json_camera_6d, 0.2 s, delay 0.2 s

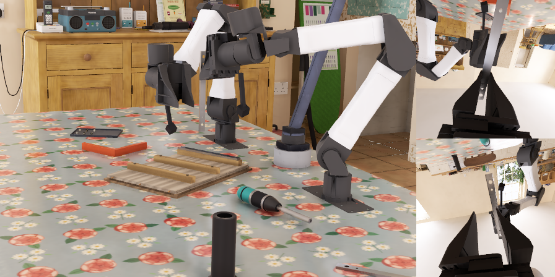R -60 -85 1710, 46 20 -87, 89 -7 45, 40. L -7 -149 1647, -60 0 80, -80 7 -60, 14. Camera 473, 2 -97 -22
{"right": {"position": [-0.060, -0.085, 1.710], "rotation": [-0.031, 0.976, 0.214, 0.889, -0.071, 0.452], "gripper": 0.040}, "left": {"position": [-0.007, -0.149, 1.647], "rotation": [0.060, 0.997, 0.042, -0.798, 0.073, -0.598], "gripper": 0.014}}

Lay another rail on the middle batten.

{"right": {"position": [-0.038, -0.104, 1.723], "rotation": [-0.016, 0.989, 0.145, 0.847, -0.063, 0.527], "gripper": 0.040}, "left": {"position": [0.001, -0.166, 1.657], "rotation": [-0.005, 0.995, 0.100, -0.831, 0.052, -0.554], "gripper": 0.004}}
